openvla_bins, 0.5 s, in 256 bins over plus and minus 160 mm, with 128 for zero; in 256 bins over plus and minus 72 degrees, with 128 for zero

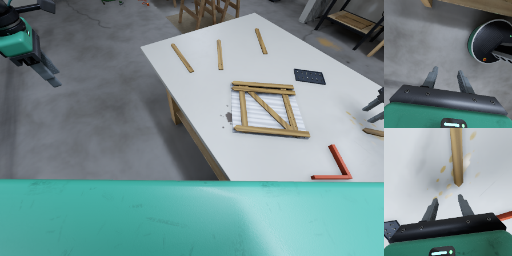R 733 -57 621, -1 52 85, -23 83 -51, 50. L -385 -146 421, 0 51 86, 49 75 -45, 50. Base. Camera 565, 0 -52 -85

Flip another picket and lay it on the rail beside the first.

212 165 103 128 130 131 117 128 128 128 128 128 128 116 128 128 128
